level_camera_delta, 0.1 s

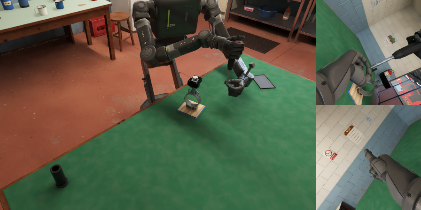R 407 463 971, 98 -6 -20, -21 -6 -98, 0, tips 66 95 80, 22 38 67, 5 35 63, -11 34 63, -29 46 73. L 345 685 979, -95 -23 -21, -21 -1 98, 0, tips 18 -40 105, 19 -54 108, 6 -44 68, -10 -41 60, -22 -40 55. Base. Camera 835, 0 64 77, 100 0 0

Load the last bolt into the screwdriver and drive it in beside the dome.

R499500499500500501500t498501500i500502497m500503496r499503498l500500499 L500500500t500499499i500501499m500500500l501500499 B500500500
